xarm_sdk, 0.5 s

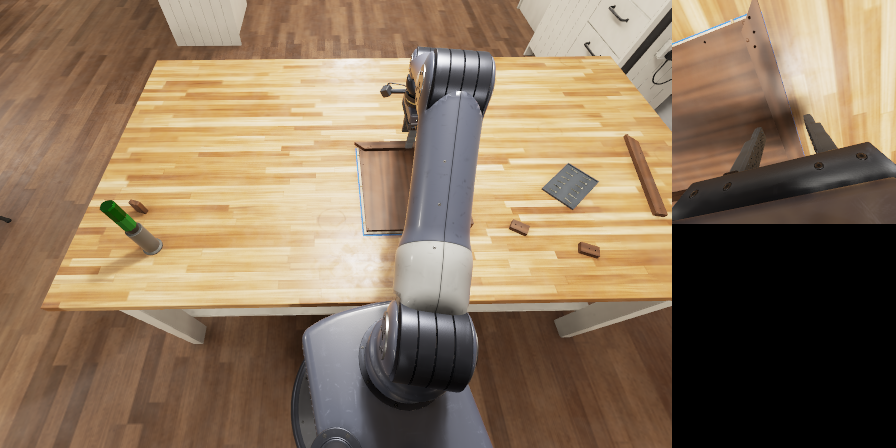R 647 -222 819, -1 1 -100, 98 -19 -1, 57. Base. Camera 8 138 1481, 50 -11 -86, -22 -98 0
arm.set_servo_cartesian([646.7, -222.1, 818.9, -179.6, -0.4, 79.2])
arm.set_gripper_position(439)
base.move(0.0, 0.0, 0.0)

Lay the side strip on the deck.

arm.set_servo_cartesian([644.9, -238.4, 886.4, -179.7, -0.4, 79.2])
arm.set_gripper_position(524)
base.move(-0.1, -0.2, 0.0)
